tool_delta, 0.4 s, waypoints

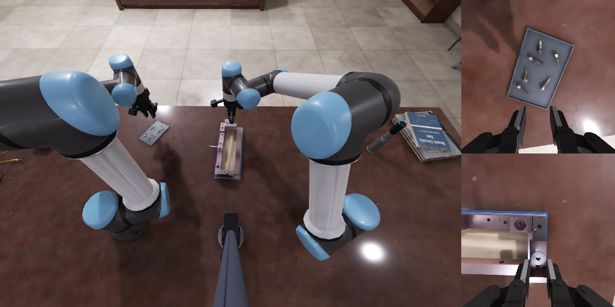R 6 754 634, 1 100 -1, 4 1 100, 19. L -403 732 646, 1 100 0, -98 1 20, 30. Camera 847, 0 87 50, 100 0 0

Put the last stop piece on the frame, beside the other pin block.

R508501513500501504481 L500499500500500500500
